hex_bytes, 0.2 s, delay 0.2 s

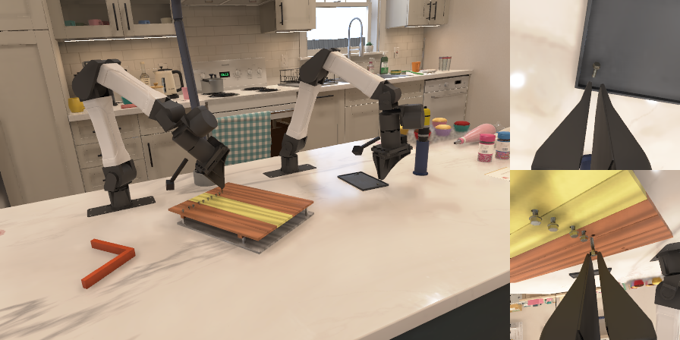R -123 345 965, 61 73 30, -44 0 90, 6. L 373 381 1057, 13 99 4, -31 0 95, 8. Camera 412, -2 30 95, 100 7 0

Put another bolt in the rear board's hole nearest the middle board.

80E7FE81A8057F37F8F0E8097FE8458017FF7F9E55
